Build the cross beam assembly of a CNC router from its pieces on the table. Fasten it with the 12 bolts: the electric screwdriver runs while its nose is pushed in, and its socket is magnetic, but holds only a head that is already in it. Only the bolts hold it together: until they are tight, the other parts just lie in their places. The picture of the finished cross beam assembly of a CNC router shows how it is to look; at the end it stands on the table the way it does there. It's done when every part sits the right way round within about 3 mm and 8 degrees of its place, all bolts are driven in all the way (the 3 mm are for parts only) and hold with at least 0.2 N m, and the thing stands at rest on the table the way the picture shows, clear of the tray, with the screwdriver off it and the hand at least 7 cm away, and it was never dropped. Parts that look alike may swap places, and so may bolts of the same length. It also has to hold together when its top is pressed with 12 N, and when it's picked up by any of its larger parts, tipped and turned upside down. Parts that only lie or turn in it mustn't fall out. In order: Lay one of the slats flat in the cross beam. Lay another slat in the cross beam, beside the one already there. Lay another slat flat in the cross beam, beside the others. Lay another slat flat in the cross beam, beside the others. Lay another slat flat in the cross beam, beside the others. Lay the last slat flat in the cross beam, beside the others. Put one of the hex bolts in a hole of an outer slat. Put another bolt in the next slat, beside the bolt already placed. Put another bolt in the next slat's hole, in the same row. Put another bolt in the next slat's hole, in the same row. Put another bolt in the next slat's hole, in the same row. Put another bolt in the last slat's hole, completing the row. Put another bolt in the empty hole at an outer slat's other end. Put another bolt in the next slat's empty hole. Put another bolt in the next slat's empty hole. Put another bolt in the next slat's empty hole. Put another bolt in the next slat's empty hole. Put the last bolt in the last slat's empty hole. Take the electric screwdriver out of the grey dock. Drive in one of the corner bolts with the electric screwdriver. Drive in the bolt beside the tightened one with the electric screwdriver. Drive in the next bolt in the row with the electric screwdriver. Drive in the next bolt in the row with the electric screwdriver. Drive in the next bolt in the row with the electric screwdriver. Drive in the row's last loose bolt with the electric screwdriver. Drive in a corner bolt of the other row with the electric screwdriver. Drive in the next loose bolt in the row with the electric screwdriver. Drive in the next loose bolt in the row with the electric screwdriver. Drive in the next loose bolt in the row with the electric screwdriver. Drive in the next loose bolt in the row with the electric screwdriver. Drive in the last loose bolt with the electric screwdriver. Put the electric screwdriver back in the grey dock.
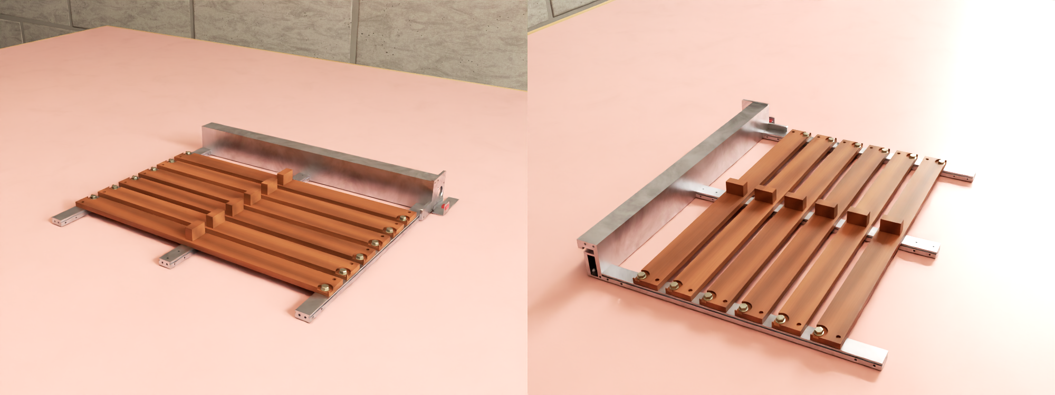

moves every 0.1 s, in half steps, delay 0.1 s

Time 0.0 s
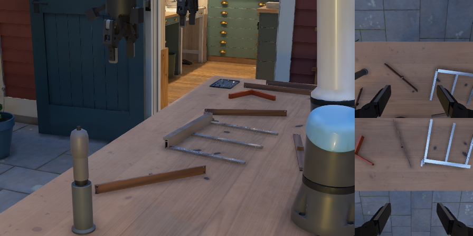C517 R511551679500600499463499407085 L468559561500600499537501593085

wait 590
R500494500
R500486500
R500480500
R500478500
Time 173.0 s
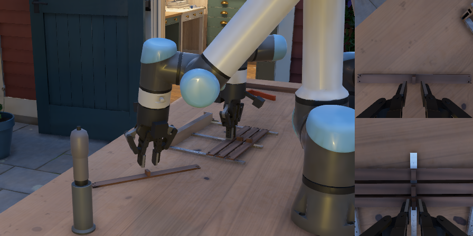C517 R543622604500600499451500413015 L485618539492599515590500544028

L500494504480500490500
L499496503486500493500
L499496503491500495500
L500498500494500496500
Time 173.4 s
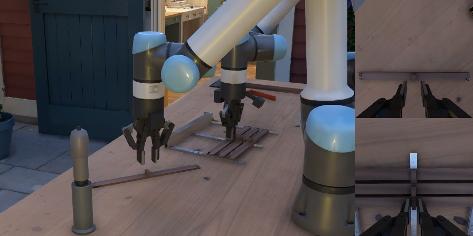C517 R543622604500600499451500413015 L484616540499600501590500544028

hold
L500500500
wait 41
L500502500
L498506501500500500492
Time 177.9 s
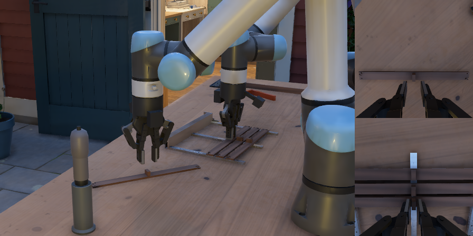C517 R543622604500600499451499413015 L485616540500600499590500544028

L499512503
L500518504
L499522503
L498524501
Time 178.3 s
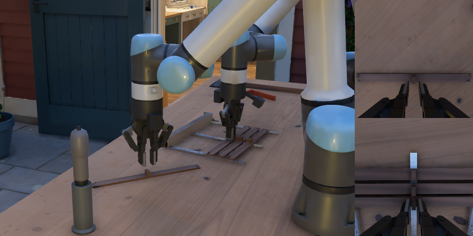C517 R543622604500600499451499413015 L484619540500600499590500544020

L500522500
L500518500
L500514500
L500508500
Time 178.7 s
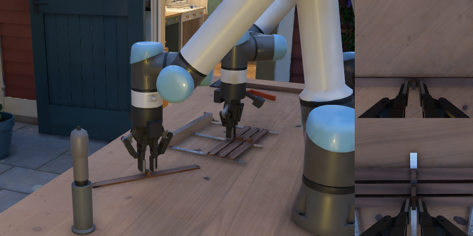C517 R543622604500600499451499413015 L484623540500600499590500544020

hold
hold
L500500500500500500480
hold
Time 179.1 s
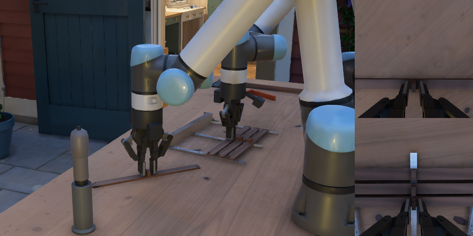C517 R543622604500600499451499413015 L484624540500600499590500544019

hold
hold
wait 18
R500498500 L500498500
R500490500 L500490500
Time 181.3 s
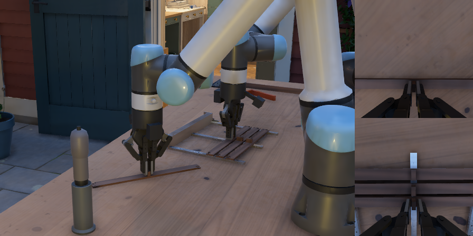C517 R543622604500600499451499413015 L484624540500600499590500544006

R500482500 L500482500
R500478500 L500478500
R503474507 L501470502500502500500
R509468524499502498500 L505454506500504500500
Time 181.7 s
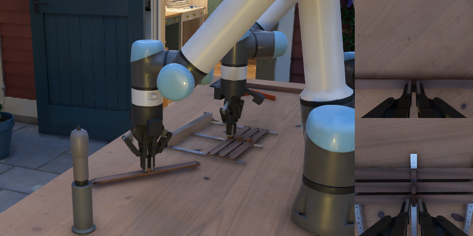C517 R543619604500600499451499413015 L484621540500600499590500544006

R519466549497506495500 L515442522500512500500
R530474572497512493500 L532444545499532498500
R536484591496516491500 L545456563499550498500
R538492595493518490500 L547472562500558500500
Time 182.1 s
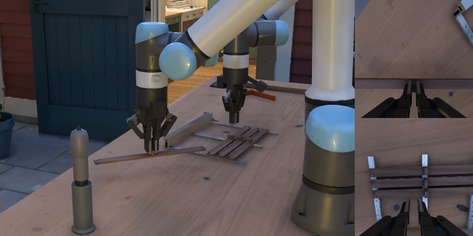C517 R547613614503600498447499415015 L488610545500600499595500533006

R539494597492520488500 L545484558500558500500
R540496594492522488500 L542494551499558498500
R542496593491524486513 L540496547499558498500
R542496593491526486500 L537496547502558499500
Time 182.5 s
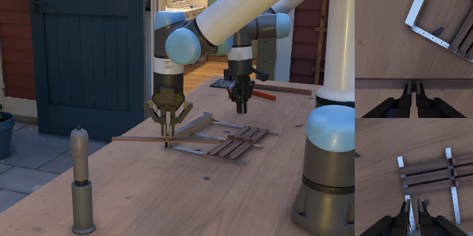C517 R557611637510599489433498426015 L499606559500600498599500484006

R542496595490526487500 L536496547502558499500
R541498596488526488500 L534498544502556499500
R538498595487528486500 L533500542500558500500
R539498597485530487500 L534500544500558500500
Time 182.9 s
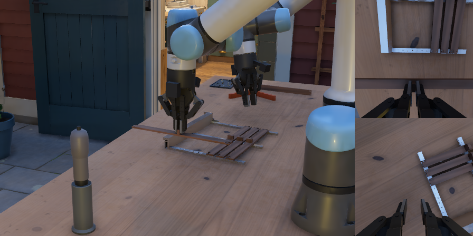C517 R566610657515596477420498440028 L506605569500600498583499444006

R539498597486530489500 L534500544500558500500
R539498597484530490500 L534500544502558499500
R538496595484530490500 L534500544502556499500
R540496598482530491500 L533498546502558499500
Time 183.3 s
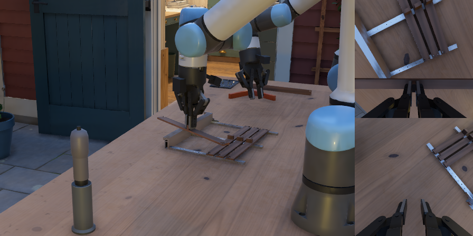C517 R573610675515592464409498458028 L513605577499600498555499417006

R540496598482530491500 L533496546500558500500
R536498596483530492500 L537498545500556500500
R536500596481530493500 L540500547502556499500
R536498596482530495500 L542504551502556499500
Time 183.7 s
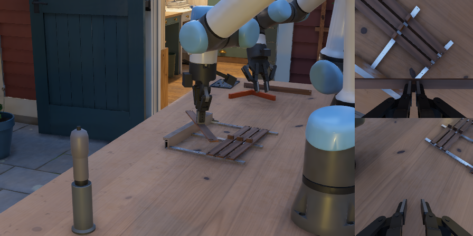C517 R581609696509585449402498480028 L520605587499600498514499401006

R537496598480530496500 L543508555500556500500
R537496598481528498500 L546512556501556502500
R537498598482526500500 L546516556502550499500
R538498595482526500500 L541526549502540499500
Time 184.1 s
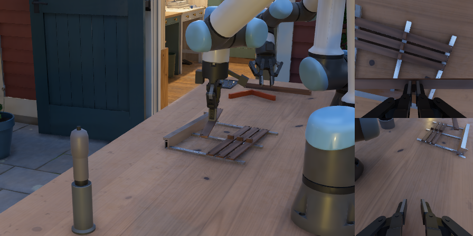C517 R590608720495576435400499506028 L531607600498600499467498406006

R538498595483526501500 L531534538502528499500
R540498598485524501500 L517540521502514499500
R540498598486524502500 L506538508
R538498595486522502500 L501528502
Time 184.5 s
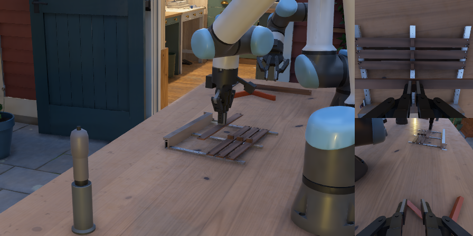C517 R597607738483568429403499523028 L537613607498600500451499413006

R535500594486520504500 L500516500
R533504593488518503500
R532510587490516502500
R529518575493512503500
